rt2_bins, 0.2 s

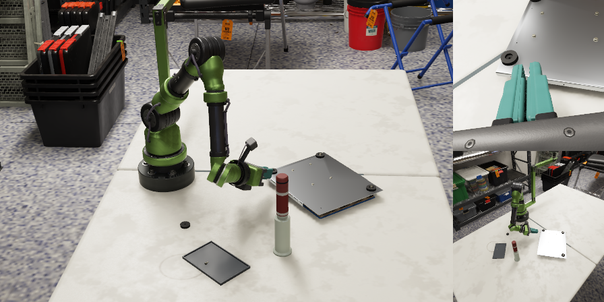R 306 -77 70, 50 76 -42, 84 -55 0, 6. Camera 422 -1718 1019, -12 87 -47, 99 11 -4

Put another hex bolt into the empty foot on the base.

0 134 159 132 149 115 134 254
